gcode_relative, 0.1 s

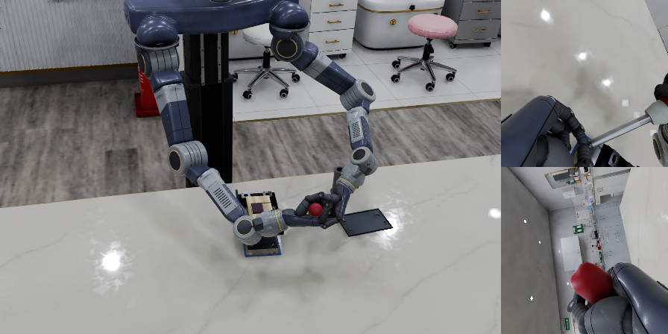R 617 84 271, -21 69 70, 77 56 -32, 0, tips 35 63 103, 19 35 71, 5 36 68, -9 32 63, -22 31 60. L 521 94 109, -11 -99 -13, -68 -2 73, 0, tips 17 -41 106, 19 -52 107, 7 -45 63, -10 -43 56, -22 -42 51. Base. Camera 1620 -558 1149, -76 32 -57, 38 93 2

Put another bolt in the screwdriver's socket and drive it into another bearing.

T2 G91 G1 X0.5 Y-0.1 Z0.2
